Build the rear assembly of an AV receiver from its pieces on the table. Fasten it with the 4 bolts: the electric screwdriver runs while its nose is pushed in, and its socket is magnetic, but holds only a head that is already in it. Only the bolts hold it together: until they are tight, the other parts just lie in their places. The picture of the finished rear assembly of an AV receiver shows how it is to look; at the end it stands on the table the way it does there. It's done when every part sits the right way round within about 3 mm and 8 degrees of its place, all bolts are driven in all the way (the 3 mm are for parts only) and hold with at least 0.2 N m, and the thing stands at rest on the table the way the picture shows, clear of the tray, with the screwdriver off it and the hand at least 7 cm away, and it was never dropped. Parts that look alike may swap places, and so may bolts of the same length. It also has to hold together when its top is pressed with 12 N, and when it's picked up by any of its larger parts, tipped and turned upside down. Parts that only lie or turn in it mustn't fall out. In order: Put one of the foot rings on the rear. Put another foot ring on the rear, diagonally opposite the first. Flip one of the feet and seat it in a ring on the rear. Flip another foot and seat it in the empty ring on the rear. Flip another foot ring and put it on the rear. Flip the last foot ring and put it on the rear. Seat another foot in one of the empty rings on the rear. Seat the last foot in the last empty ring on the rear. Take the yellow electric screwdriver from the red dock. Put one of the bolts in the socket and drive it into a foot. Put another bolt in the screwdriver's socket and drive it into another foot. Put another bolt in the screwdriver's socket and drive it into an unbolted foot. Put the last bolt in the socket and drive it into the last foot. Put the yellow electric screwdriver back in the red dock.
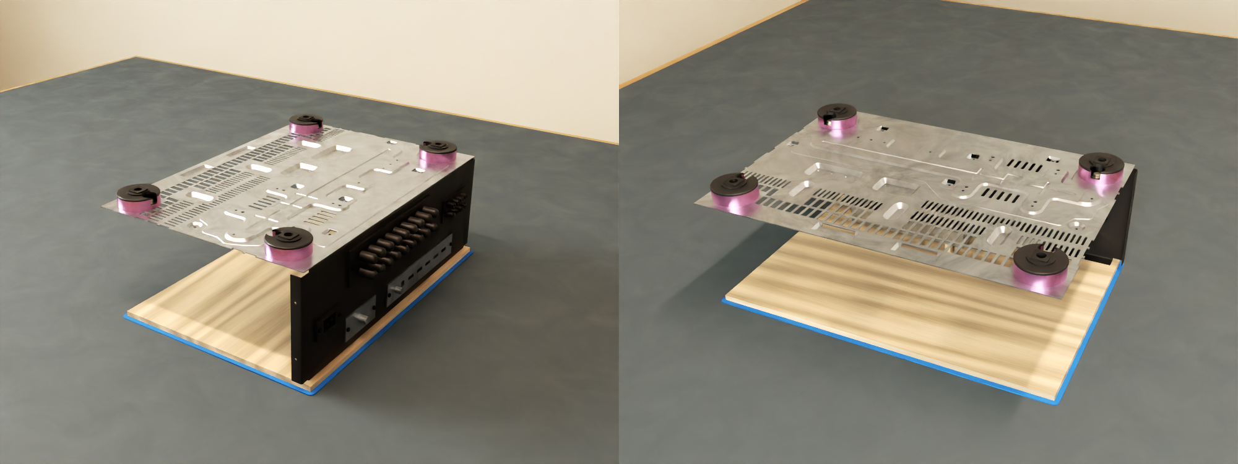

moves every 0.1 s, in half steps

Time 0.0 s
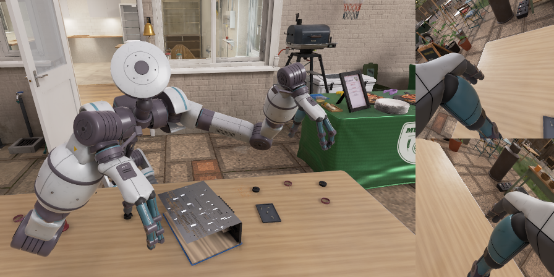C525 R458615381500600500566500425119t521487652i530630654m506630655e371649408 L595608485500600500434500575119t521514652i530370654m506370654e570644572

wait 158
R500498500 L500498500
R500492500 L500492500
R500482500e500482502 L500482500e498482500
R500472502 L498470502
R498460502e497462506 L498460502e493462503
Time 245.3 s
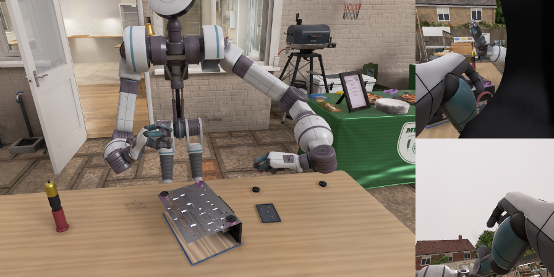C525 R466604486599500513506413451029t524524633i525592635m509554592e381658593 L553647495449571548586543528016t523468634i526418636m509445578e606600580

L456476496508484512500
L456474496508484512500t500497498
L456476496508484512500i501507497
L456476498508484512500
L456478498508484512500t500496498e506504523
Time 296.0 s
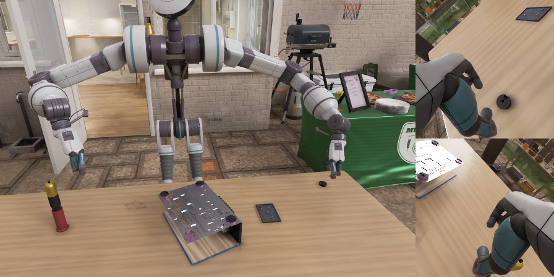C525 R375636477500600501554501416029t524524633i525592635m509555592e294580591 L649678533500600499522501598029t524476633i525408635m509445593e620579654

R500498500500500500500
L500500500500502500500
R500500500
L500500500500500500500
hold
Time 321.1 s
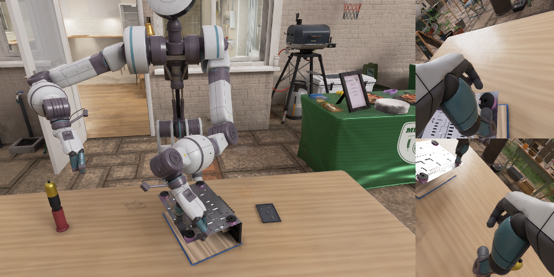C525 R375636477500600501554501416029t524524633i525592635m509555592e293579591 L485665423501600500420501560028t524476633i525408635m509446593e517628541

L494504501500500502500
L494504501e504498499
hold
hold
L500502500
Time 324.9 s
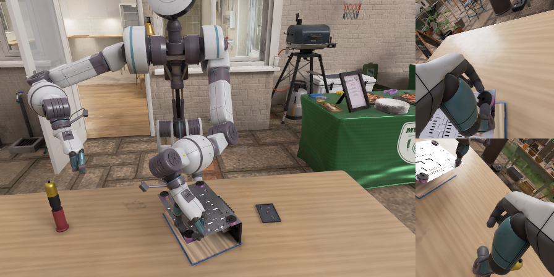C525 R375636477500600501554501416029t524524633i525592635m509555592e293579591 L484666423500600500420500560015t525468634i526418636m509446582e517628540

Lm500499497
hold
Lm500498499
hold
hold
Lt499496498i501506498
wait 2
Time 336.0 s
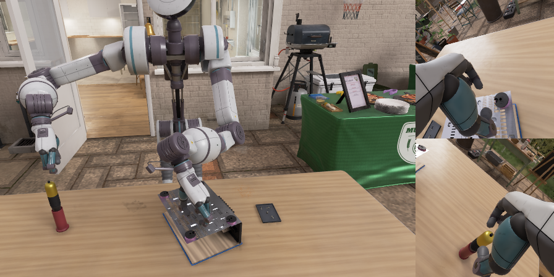C525 R353631472501600501529500404029t524524633i525592635m509555592e291575598 L489653429500600499429501571028t524476633i525408635m509446592e525630543

R401486476500536502500 L550444572502538500500e597518548
R401488474500534502500 L555450579502540500500
R401492474500534502500 L560458584502540500500
R399494474500534502500 L560466588502540500500
R399496476500536502500 L561472590504542501500e609504574
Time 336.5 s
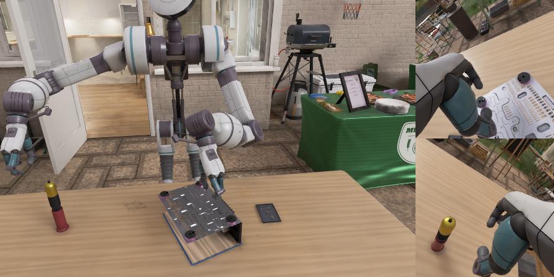C525 R330628467501600500503500400029t524524633i525592635m509555592e293580602 L502642447501600498454502589028t524476633i525408635m509446592e550634558

R398496478500536502500 L561476592504542503500
R398496478501534504500 L563480592504542503500
R400498478502534502500 L563484592502540502500
R406498479500532502500 L565488593502540500500
R416500481500530502500e498490487 L565492595502542500500e608464602
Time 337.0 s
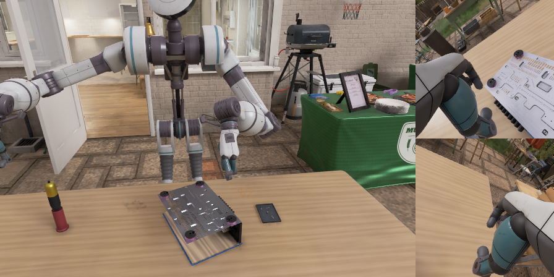C525 R303628461502600500471501404029t524524633i525592635m509555592e293581600 L519637473501600499491501600028t524476633i525408635m509446592e577632580

R436498485499524504500 L565492595502542500500
R457498490499516504500 L565494595502542502500
R476500496500508502500 L560498588504538503500
L553498578504534503500
L540498560502526502500
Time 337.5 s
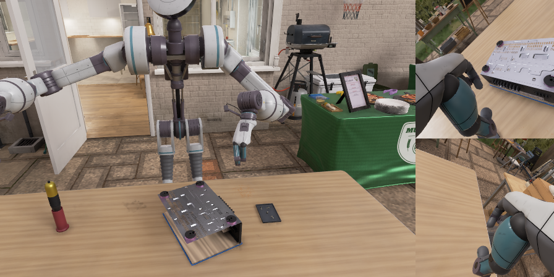C525 R295627459501600500462500408029t524524633i525592635m509555592e293579599 L532636492501600499522501598028t524476633i525408635m509446592e601619606

L530500540502518502500
L517502521502510502500
L507500507502504500500
L502502502
hold
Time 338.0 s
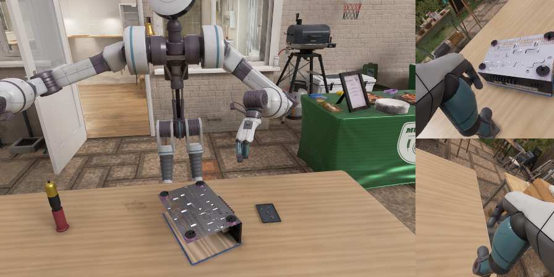C525 R295627459501600500462500408029t524524633i525592635m509555592e293579598 L536636498500600499530500595028t524476633i525408635m509446592e607613613

hold
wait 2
B500504500
B500509500
B500516500
B500521500
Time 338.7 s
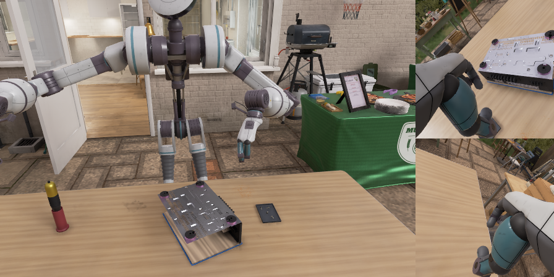C525 R296628460501600500462500408029t524524633i525592635m509555592e296579599 L537636498500600500530500595028t524476633i525408635m509446592e610613614

B500526500
B500530500
B500534500
B500537500
B500539500
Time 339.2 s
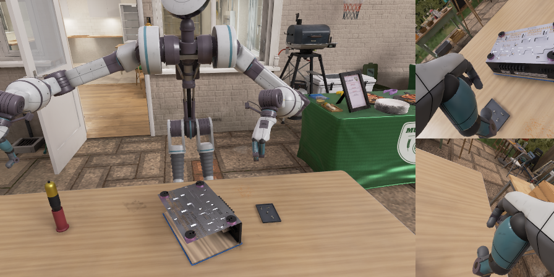C525 R313628462501600500462500408029t524524633i525592635m509555592e311579601 L554636501500600500530500595028t524476633i525408635m509446592e625613616

B500539500
B500539500
B500538499
B500536499
B500532500
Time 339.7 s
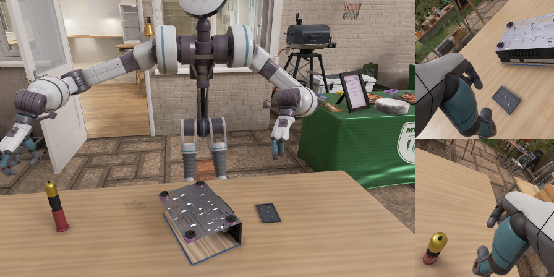C525 R332627465500600500462500408029t524524633i525592635m509555592e330579604 L573636503500600500530500595028t524476633i525408635m509446592e644613618

B500528500
B500524500
B500519500
B500513500
B500507500
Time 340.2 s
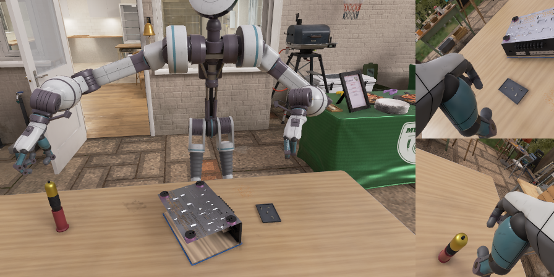C525 R344627466500600500462500408029t524524633i525592635m509555592e341579605 L585636505500600500530500595028t524476633i525408635m509446592e655613620

hold
hold
hold
hold
hold
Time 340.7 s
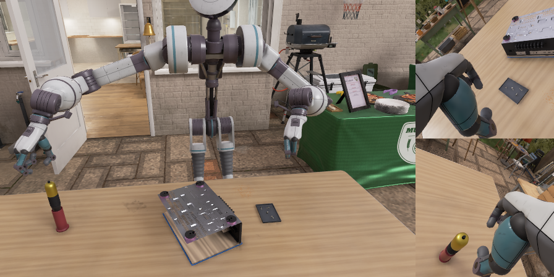C525 R344628466501600500462500408029t524524633i525592635m509555592e342579605 L585636504500600500530500595028t524476633i525408635m509446592e656613620

hold
hold
hold
hold
hold
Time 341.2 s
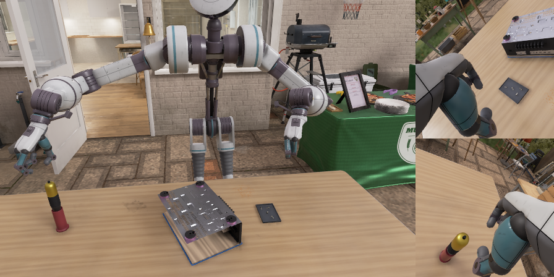C525 R344627466500600500462500408029t524524633i525592635m509555592e342579605 L585636505500600500530500595028t524476633i525408635m509446592e656613620

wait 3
Ri500500501
Rt500497506i500505508m499500507
Rt500487516i502517517m498505528
Rt500474518i506530517m498532552
Rt500468512i508530509m501562553
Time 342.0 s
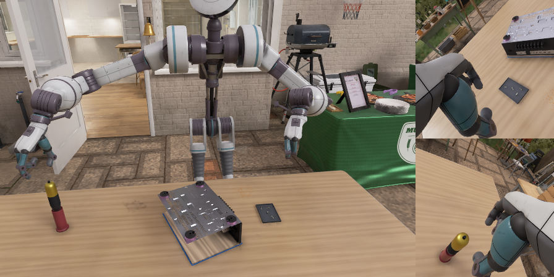C525 R344627466500600500462500408043t525516645i525605649m506555611e342579605 L585636505500600500530500595028t524476633i525408635m509446592e656613620

Rt499477504i505518502m503569532
Rt497489500i504506500m501541509
Rt497495499i502501500m501521500
Rm500507499
hold
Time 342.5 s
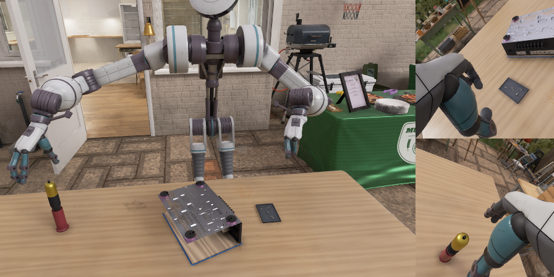C525 R344627466500600500462500408119t522487652i533630654m509629655e342579605 L585636505500600500530500595028t524476633i525408635m509446592e656613620

hold
hold
Rt500506501i500498500m500497500
R504504499t500510501i500495501m500494500
R511510496t500512501i500492501m500491500
R520520491502500502500t500506500i500491500m500490500
